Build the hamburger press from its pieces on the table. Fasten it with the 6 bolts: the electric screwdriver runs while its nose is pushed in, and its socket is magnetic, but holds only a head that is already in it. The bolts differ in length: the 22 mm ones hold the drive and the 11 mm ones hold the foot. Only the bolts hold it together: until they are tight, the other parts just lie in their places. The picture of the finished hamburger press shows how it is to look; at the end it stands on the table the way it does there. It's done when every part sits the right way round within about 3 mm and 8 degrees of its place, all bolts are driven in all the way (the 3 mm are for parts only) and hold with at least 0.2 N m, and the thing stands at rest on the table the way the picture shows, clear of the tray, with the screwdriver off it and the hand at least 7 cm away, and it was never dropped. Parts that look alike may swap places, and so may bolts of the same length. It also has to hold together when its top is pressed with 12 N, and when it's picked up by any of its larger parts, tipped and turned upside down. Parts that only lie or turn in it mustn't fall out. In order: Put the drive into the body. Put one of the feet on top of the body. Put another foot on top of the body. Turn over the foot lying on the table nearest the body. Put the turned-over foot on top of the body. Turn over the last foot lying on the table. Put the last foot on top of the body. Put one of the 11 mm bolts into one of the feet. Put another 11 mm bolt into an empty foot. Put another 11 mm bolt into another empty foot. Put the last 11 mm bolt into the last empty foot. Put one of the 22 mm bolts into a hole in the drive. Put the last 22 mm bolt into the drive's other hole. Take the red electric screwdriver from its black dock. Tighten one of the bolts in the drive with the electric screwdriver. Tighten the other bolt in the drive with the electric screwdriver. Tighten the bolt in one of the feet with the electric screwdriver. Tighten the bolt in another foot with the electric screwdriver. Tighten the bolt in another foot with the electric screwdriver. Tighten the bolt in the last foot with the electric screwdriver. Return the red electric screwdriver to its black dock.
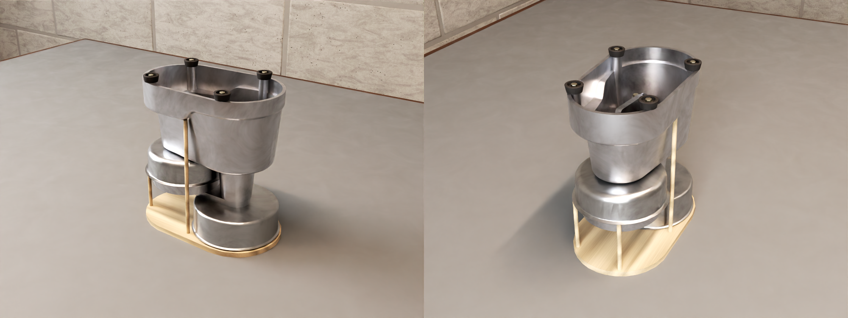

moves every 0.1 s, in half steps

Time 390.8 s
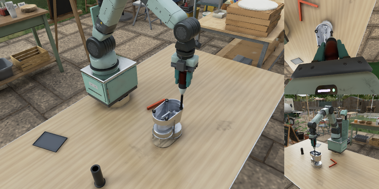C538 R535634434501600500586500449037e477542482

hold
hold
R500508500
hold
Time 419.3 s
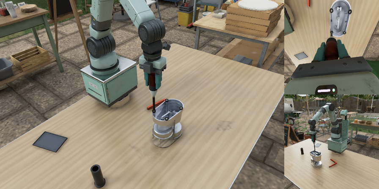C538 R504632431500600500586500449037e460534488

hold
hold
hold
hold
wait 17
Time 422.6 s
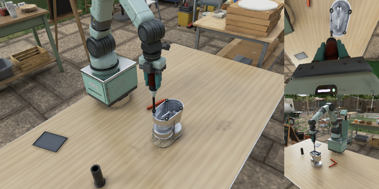C538 R503632431501600501586500449037e460534488

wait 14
R499502498
R499498498
R499498498
hold
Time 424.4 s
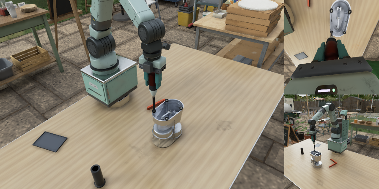C538 R503632431501600501586500449037e460534488

R499498498
R499494498
R500492500
hold
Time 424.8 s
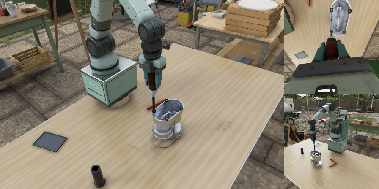C538 R503631431500600500586500449037e460533488

R500494500
R500496500
hold
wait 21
R503500501
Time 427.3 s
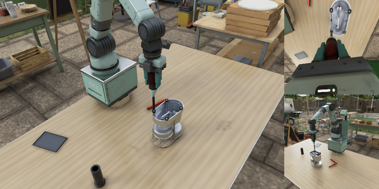C538 R503631431500600500586500449037e460533488

R503502503
hold
R498502501
R496502502
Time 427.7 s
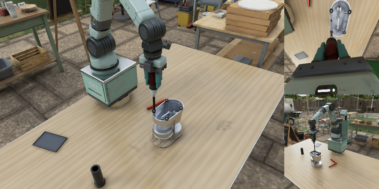C538 R504631431500600500586500449037e460533488

R496502500
R498500496
hold
R503498497
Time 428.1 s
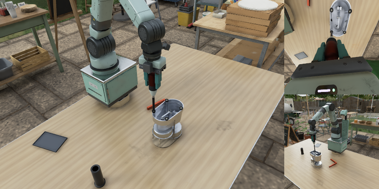C538 R503632431500600500586500449037e460534488

R504498498
R504498500
R503498503
R502498504
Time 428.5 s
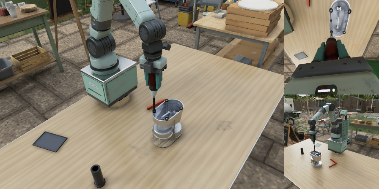C538 R504632431500600500586500449037e461534488

R500498504
hold
R496496502
R497496497
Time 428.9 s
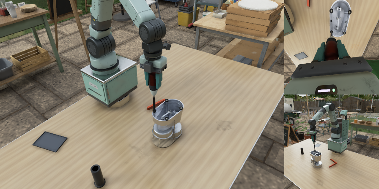C538 R504632432500600500586500449037e460534488

hold
R501500497
hold
hold
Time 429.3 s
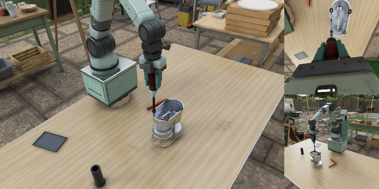C538 R504632431500600500586500449037e460534488

hold
hold
R501500502
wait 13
R498500501
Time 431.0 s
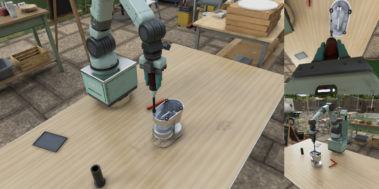C538 R504632431500600500586500449037e460534488

hold
R498502501
hold
R500504500
R500506500
R500506500
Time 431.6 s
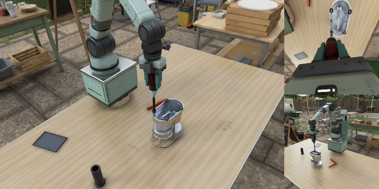C538 R504632431500600500586500449037e460534488

R498506501
R498506501
hold
hold
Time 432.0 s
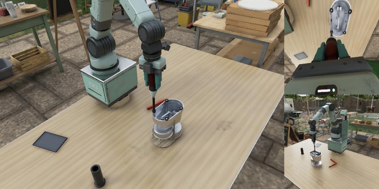C538 R503633431500600500586500448037e460534488

hold
hold
hold
hold
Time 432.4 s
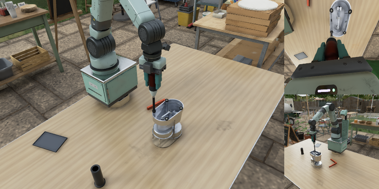C538 R503633431500600500586500449037e460534488

hold
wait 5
R500502500
R500500500
R500498500
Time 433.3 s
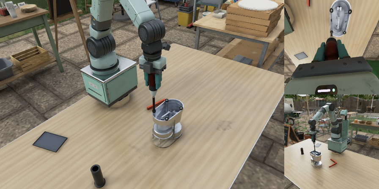C538 R503632431500600500586500449037e460534488

R500498500
R502498499
R504500498
R502500499
R499500503
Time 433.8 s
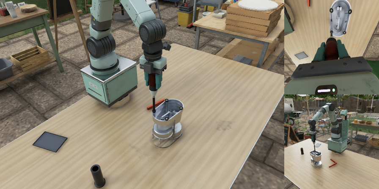C538 R504632431500600500586500449037e461534487

hold
R497500499
R499500498
R503500501
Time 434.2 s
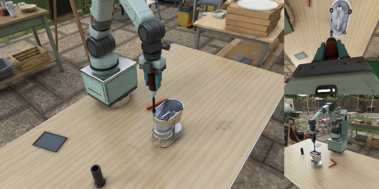C538 R503632431501600500586500448037e460534488

R502500504
R496500502
hold
R499500498
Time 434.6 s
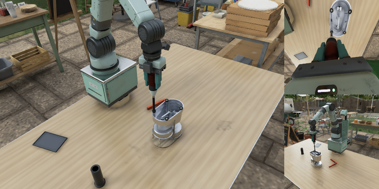C538 R503632431501600500586499449037e460533488

hold
R501502502
R499506503
R499508503
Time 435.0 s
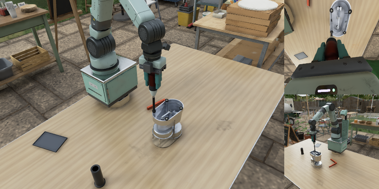C538 R503633431500600500586499449037e460534488

R500508500
R500510500
hold
hold
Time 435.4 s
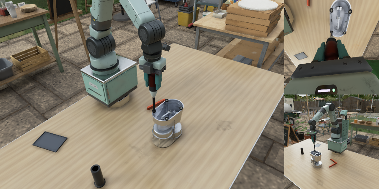C538 R503633431500600500586500449037e461534488

hold
hold
R500508500
hold
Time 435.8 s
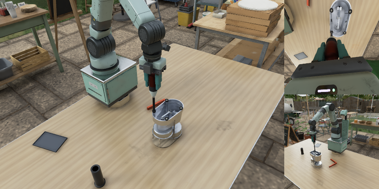C538 R503633431500600500586500449037e461534488

hold
hold
hold
hold
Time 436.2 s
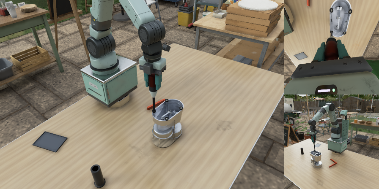C538 R503634431500600500586500449037e461534487

hold
hold
R498508501
hold
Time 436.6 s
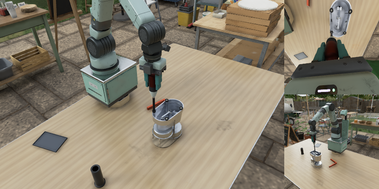C538 R503634431500600500586500449037e461534487

hold
hold
R501508502
hold
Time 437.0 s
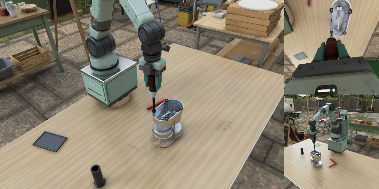C538 R503634431501600500586499449037e461534487

hold
hold
hold
hold
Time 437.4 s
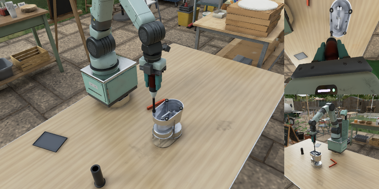C538 R503634431500600500586500449037e461534487

R500508500
hold
hold
R498506501
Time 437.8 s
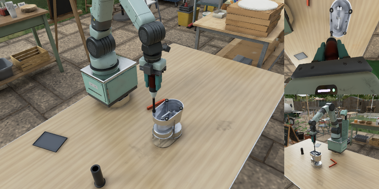C538 R504634431500600500586500449037e461534487

hold
hold
hold
R499508503
